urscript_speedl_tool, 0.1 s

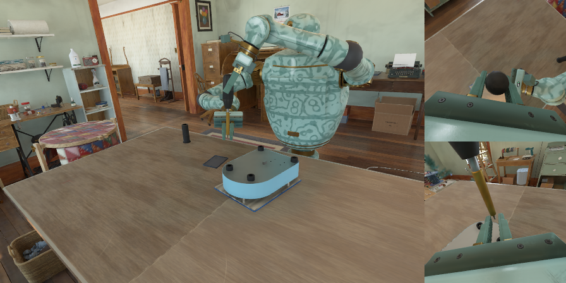R 32 316 841, -10 37 -92, -99 -5 9, 15. L 40 143 838, -54 84 -1, 7 5 100, 37. Base. Camera 535, -3 37 93, 100 8 0

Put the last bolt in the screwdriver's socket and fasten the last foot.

speedl(in_tool([-0.002, -0.002, -0.021, 0.00, 0.00, 0.00]), a=5) # right
rq_move(221) # right
speedl(in_tool([0.000, 0.000, 0.000, 0.00, 0.00, 0.00]), a=5) # left
rq_move(192) # left
set_base([0.000, 0.000, 0.00])
